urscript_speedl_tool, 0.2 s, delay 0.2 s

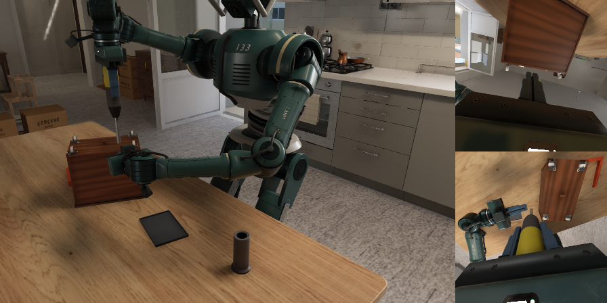R -316 199 928, -1 100 1, -54 -1 84, 37. L -306 386 902, -52 20 83, -84 1 -54, 2. Base. Camera 577, 0 38 93, 100 -1 0

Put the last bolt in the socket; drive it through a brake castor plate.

speedl(in_tool([0.001, 0.000, 0.004, 0.00, 0.00, 0.00]), a=5) # right
rq_move(253) # right
speedl(in_tool([0.001, -0.003, 0.008, 0.00, 0.00, 0.00]), a=5) # left
rq_move(255) # left
set_base([0.000, 0.000, 0.00])
